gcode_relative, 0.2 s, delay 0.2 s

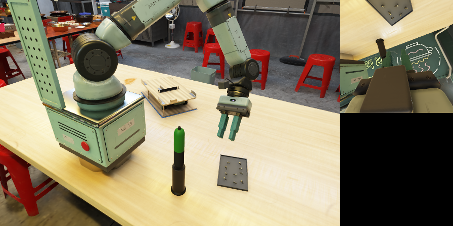R 147 -404 153, -71 -8 -70, -6 -98 17, 27. Camera -430 -567 579, 72 46 -51, 54 -84 -1

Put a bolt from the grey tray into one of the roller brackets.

G91 G1 X1.1 Y0.3 Z-10.2 A0.8 B4.5 C6.6 S27.1
